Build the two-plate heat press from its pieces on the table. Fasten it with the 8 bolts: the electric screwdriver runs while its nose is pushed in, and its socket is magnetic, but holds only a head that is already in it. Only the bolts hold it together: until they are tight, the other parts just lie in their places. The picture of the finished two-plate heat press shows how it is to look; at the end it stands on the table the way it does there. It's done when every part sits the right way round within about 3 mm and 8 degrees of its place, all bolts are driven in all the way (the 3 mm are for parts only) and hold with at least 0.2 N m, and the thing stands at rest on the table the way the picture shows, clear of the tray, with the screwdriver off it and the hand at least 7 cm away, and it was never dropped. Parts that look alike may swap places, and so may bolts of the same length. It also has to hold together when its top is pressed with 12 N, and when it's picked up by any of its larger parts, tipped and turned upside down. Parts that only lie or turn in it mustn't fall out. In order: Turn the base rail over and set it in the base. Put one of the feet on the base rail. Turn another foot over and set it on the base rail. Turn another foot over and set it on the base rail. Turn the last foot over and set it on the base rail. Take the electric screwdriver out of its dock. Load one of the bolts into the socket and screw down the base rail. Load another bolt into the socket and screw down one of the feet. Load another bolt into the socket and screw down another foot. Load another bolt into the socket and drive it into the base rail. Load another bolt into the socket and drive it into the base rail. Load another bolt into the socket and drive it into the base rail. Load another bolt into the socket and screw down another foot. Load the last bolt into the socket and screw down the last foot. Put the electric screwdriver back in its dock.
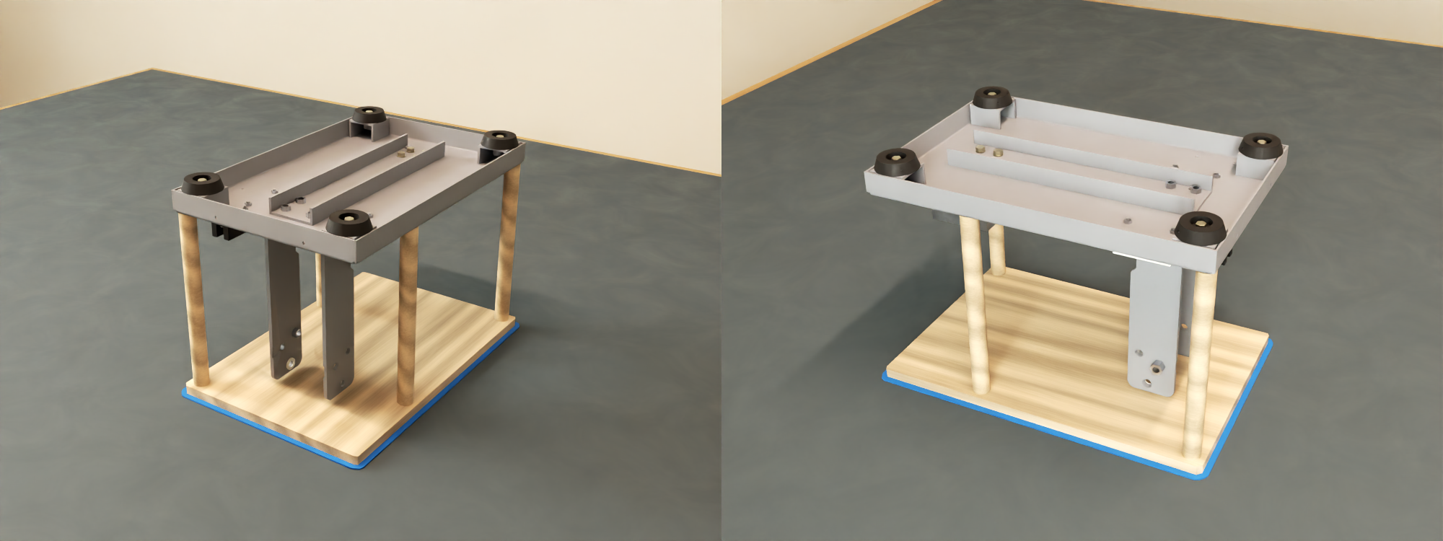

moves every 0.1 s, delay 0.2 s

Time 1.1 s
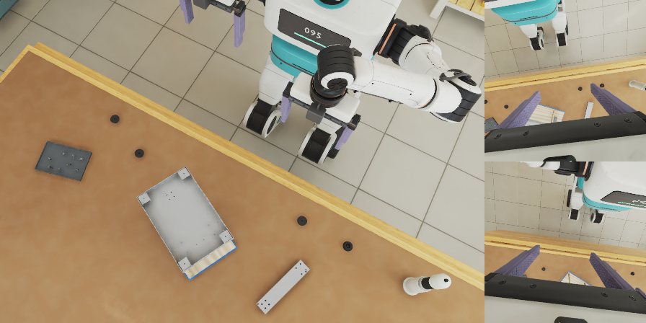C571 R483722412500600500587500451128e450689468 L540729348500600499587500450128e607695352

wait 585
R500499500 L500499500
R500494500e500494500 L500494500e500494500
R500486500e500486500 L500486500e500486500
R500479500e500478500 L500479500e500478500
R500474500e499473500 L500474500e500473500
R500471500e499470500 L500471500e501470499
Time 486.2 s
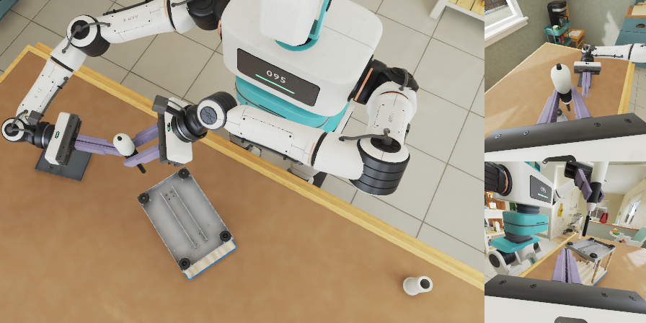C571 R424759349598511483483500401001e404729414 L432721334422563494493501600029e554671308

L470500529500515501500
L478509520500512501500
L488512511500508501500
L496509505
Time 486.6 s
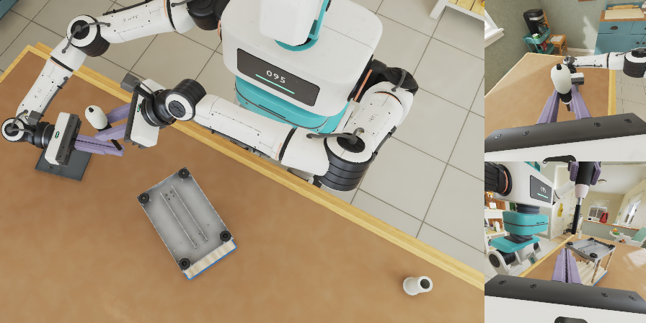C571 R424759349598511483483500401001e404729414 L419722347423562511515501599029e542679310

L500505501500501501500
hold
hold
hold
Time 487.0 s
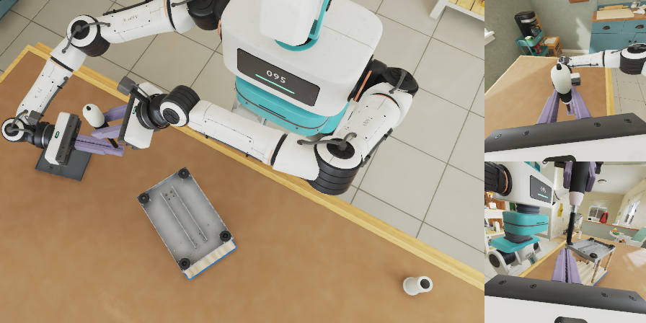C571 R424759349598511483483500401001e404729414 L418724347422562513517501599029e541681310

L500499500
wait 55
R499498500
R498497499
R497495498
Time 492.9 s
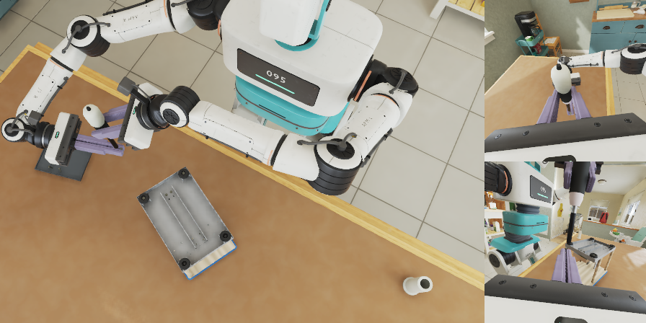C571 R424759349598511483483500401001e404729414 L418724347422562513517501599029e541681310

R496494498
R497493499
R499493500
R500493501
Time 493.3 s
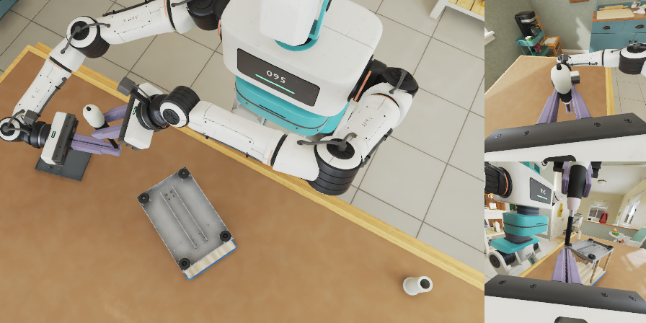C571 R423756348598511483483500401001e404729413 L418724347422562513517501599029e541681310

R500493501
R500494500
R500493499
R500493499
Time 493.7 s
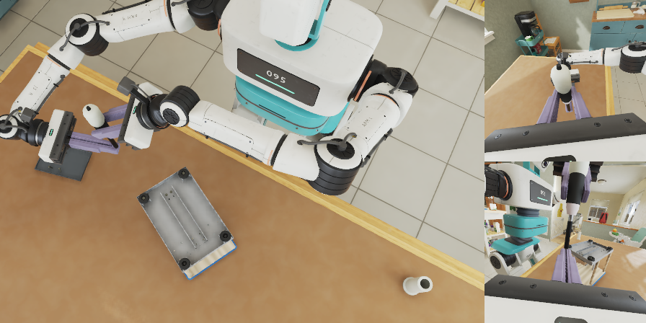C571 R423754348598512483483500401001e403728414 L418723347422562513517501599029e541681310

R499494500
hold
R500496500
hold
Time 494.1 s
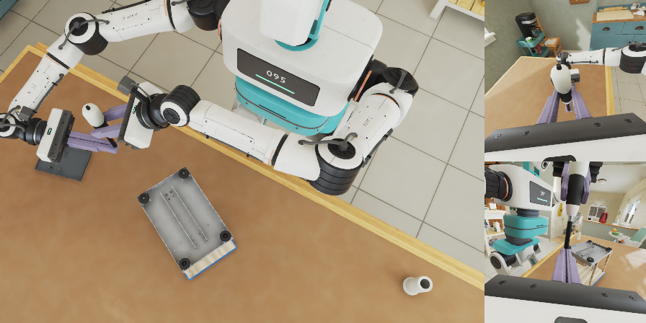C571 R422753348598513483483500401001e403727414 L418722347422561513517501599029e541681310

R501497500
hold
R500498501
hold
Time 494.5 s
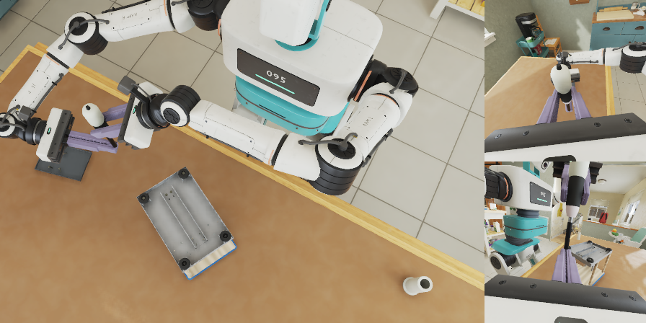C571 R422752348598512483483500401001e403727414 L418722347422561513517501599029e541681310

R499498500e500497496
R500500500
R501501500
R501503501
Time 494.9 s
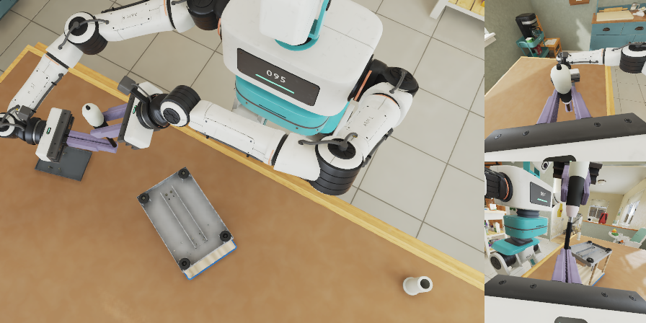C571 R422753348598512483483500401001e403726413 L418723347422561513517501599029e541680310

R501503501
R501502500
hold
hold
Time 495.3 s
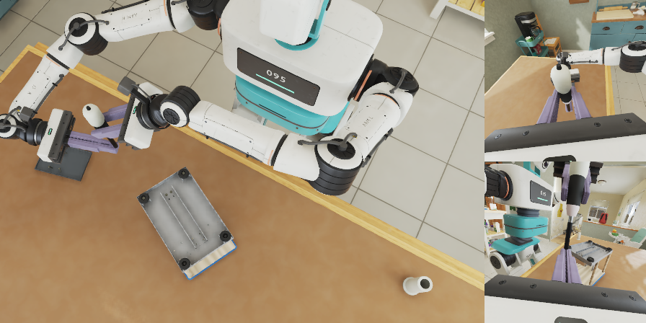C571 R422754348598512483483500401001e403727413 L418723347422562513517501599029e541681310

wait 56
R500500500500500500514
R500500500500500500510
hold
hold
hold
hold
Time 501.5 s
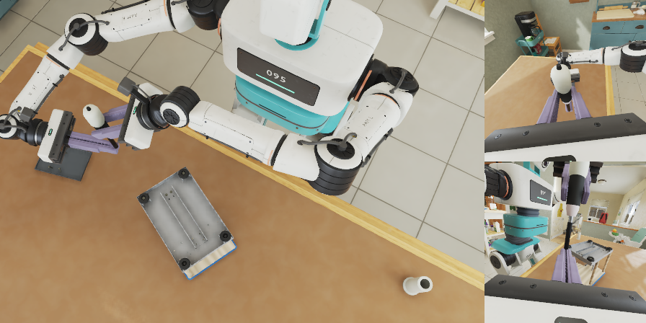C571 R422754348598512483483500401015e403727413 L418724347423562513517501599029e540681310

hold
hold
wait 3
R501503500 L501497500
R501507500 L502493499
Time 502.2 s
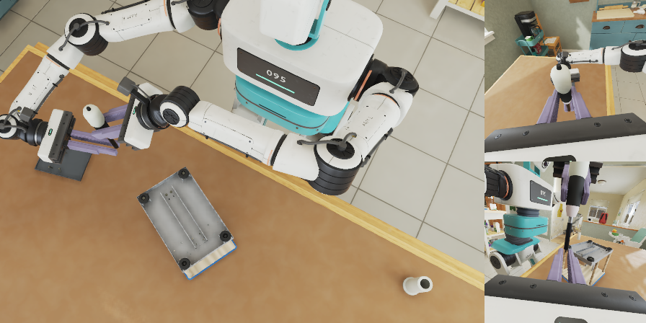C571 R422754348598512483483500401011e403727413 L418724347422562513517501599029e540681310

R500512499501504504500 L505488496500498500500
R498514499503508510500 L509484492500496500500
R495513499505514517500 L518482488500494500500
R492512497508519523503 L526485482500493500500e526482496
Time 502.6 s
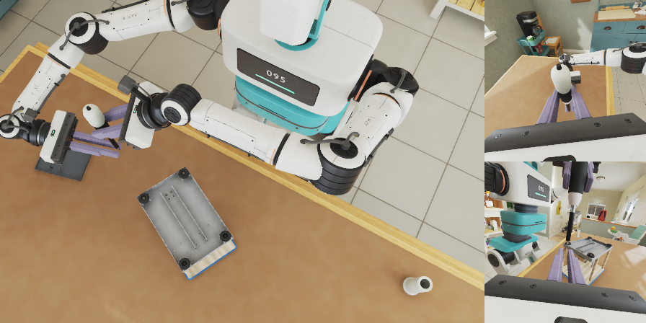C571 R422759348596518478478501403011e403726418 L420720345422562510514501599029e543678309

R487510499513524527500 L532492475500491500500
R482509501517527530500 L535499471500491500500
R477508503521529530500 L536508469500492500500
R474507505524530529503 L535517469500492499500
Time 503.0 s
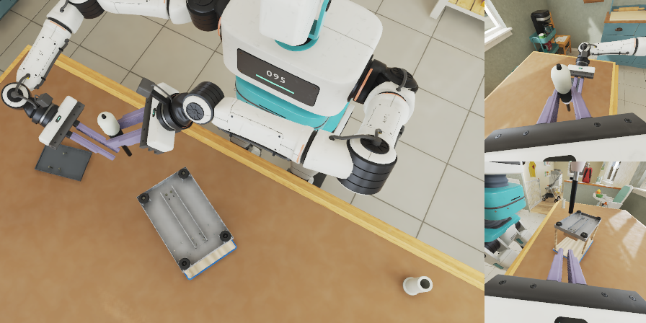C571 R417764347569558457446503416011e404717442 L433716335421562501501501600029e556671306

R470508509528531526503 L533525471500491499500
R466508513530532523495 L529530475500492500500
R465508516531533517500e493488471 L521532482500493500500e514506493
R466509518529536512500 L514530488500494499500
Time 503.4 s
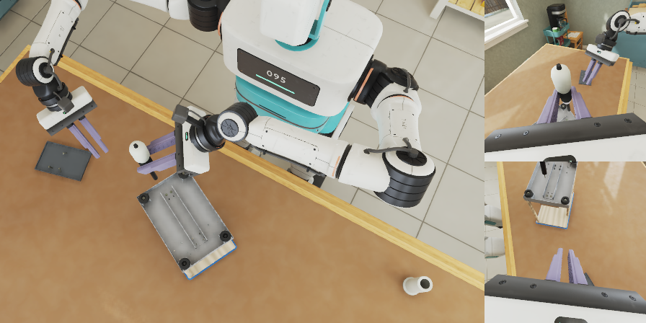C571 R403768351516595472410502455014e404713445 L449728322422561490488501599029e570673300

R463512520524541507504 L508525494500496499500
R461517520517545503500 L505520498
R460523519509549500500 L502513499500499500500
R461529517503552500500 L501506500
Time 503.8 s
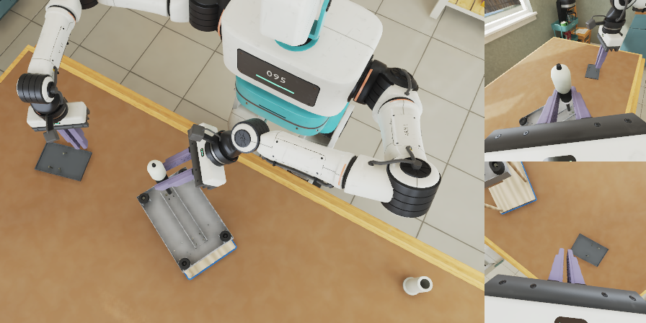C571 R386774358500600498402500518008e402710433 L452738319423562486483500599029e571677298

R465535514500553500500 L500502501
R471539511500551501500e500506499
R479542507500544501500
R487541504500535501500
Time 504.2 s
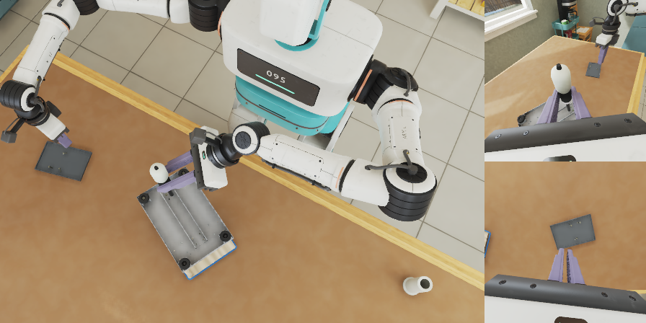C571 R373787363500600500435500576008e402713433 L452739319423562486482501598029e570678297

R494535502500523501500
R498525500499513501500
R500515500
R500508500500501500500
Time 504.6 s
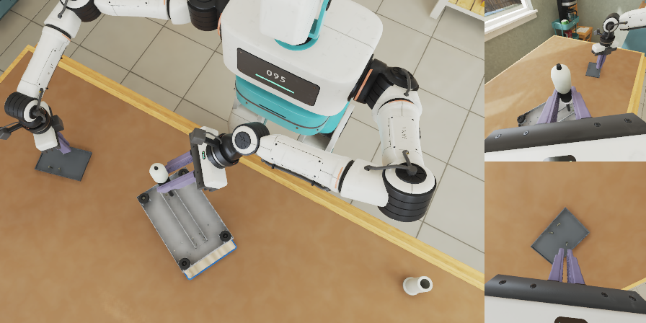C571 R369802364499600500469500595008e402716431 L452739319423562486482501598029e570678297

R500504500
hold
hold
hold
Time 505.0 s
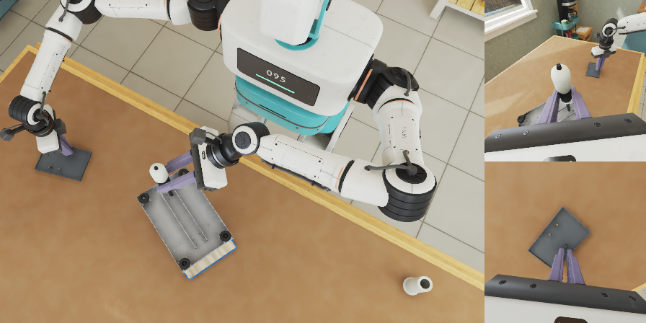C571 R369805364499600500470500595008e402717430 L452739319423562486482501598029e570678297

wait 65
R500500500500500500503
R500500500500500500503 L501500500
R499502500500501500503 L501501500
R498504500500501500503 L502503501
R498506500500501500495 L501504501
R498506499 L501504500
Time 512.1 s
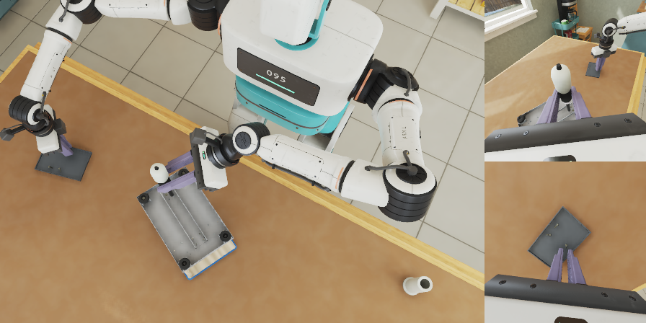C571 R368805364499600500470500596011e402718430 L452740319423562486482501598029e570678297

R496504499 L500503500
R495502499 L500503500
R494500498 L500503500e499499502
R494499498 L500503500
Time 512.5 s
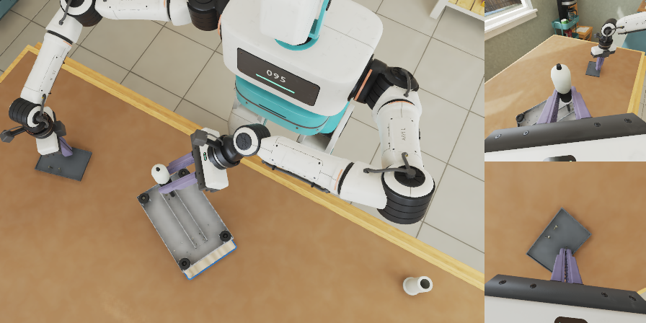C571 R367807364499600500471500596003e402718428 L453742319423562486482500598029e570680296

R494499498
L500500500
R498500500500500500506 L501500500
R500500501
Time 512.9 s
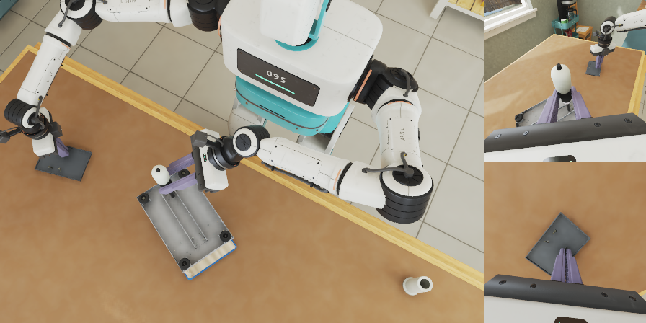C571 R364807363500600500471500596003e402719426 L453743319423562486483500598029e569679297

hold
R501501501
hold
R501502500
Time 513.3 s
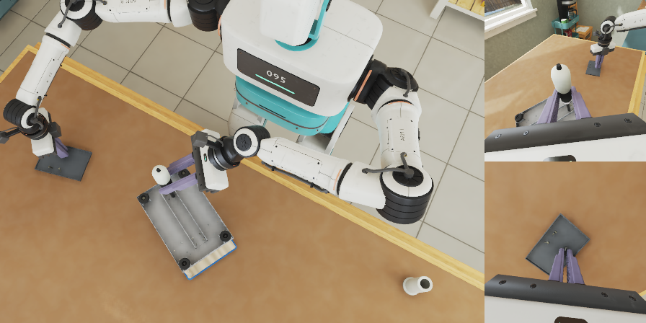C571 R364807363500600500471500596008e402719426 L453743319423562486483501598029e569680297

R500502499
R500502499
R500501500500500500503
R500500500500500500503
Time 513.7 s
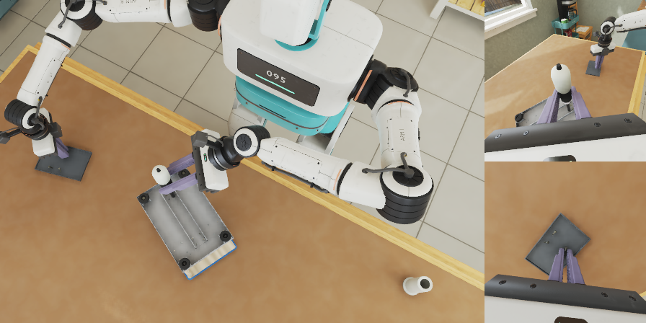C571 R364808363500600500471500596008e402719426 L453743319423562486482501598029e569680297

R500500500500500500503
R500500500500500500496
hold
hold
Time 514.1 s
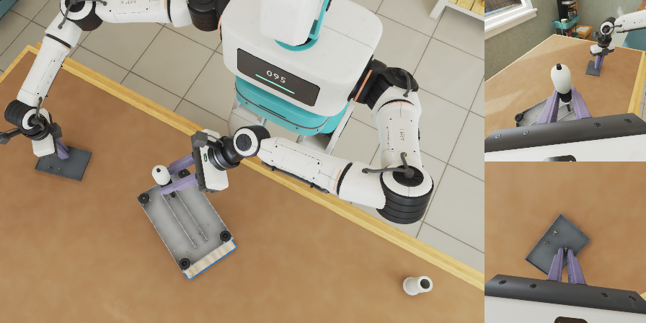C571 R364808363500600500471500596011e402719426 L453743319423562486482501598029e569680297

hold
hold
R499500500
hold
R499500499
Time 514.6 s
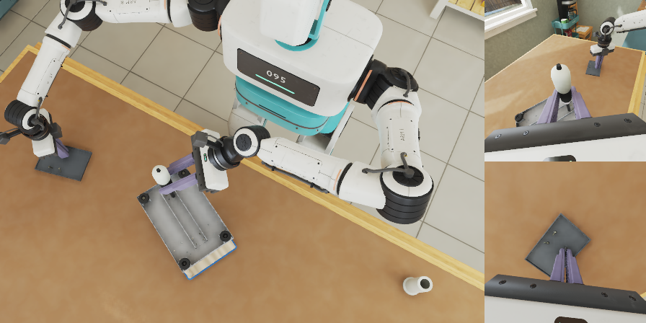C571 R364808363500600500471500596004e402719426 L453743319423562486482501598029e569680297

R499499499500500500495
hold
hold
R500500500
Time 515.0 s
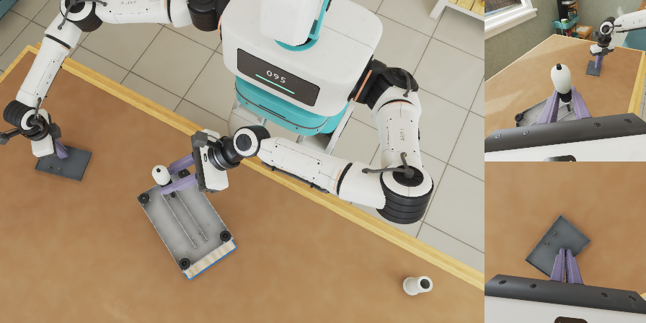C571 R364808363500600500471500596004e402719426 L453743319423562486482501598029e569680297

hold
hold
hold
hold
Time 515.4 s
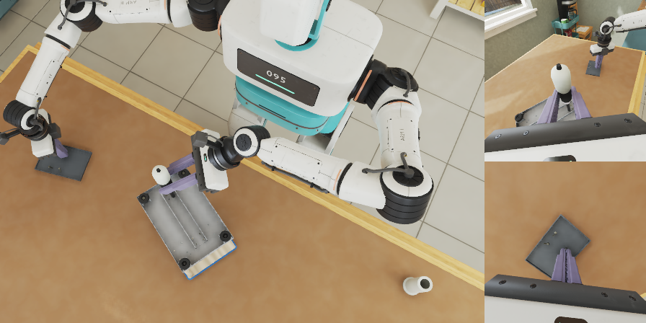C571 R364808363500600500471500596001e402719426 L453743319423562486482501598029e569680297

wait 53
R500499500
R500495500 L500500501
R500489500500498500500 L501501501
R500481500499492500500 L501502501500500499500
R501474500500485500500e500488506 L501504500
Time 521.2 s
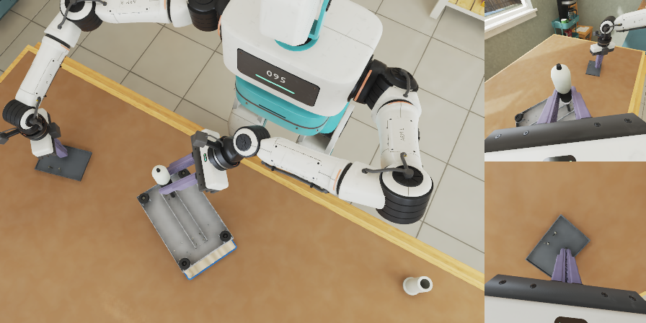C571 R364805363499600500468500595002e402719426 L453743320423562486482501598029e569680297

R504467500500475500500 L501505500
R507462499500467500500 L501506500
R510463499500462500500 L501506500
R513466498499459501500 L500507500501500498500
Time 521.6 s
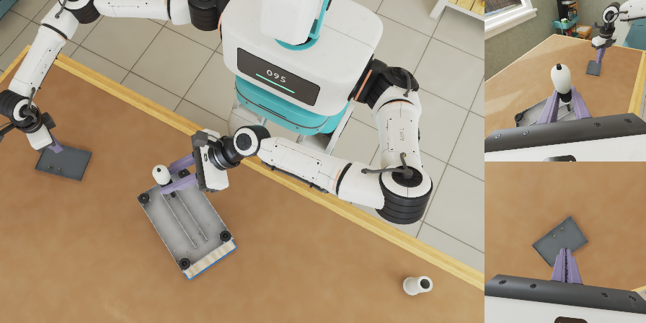C571 R366792363499600499438500579002e402714430 L453744320423562486483501598029e569680296

R516470497495458502500
R520472496489458503500 L501506501
R522476495484459503500
R525480493479461501500 L501506501
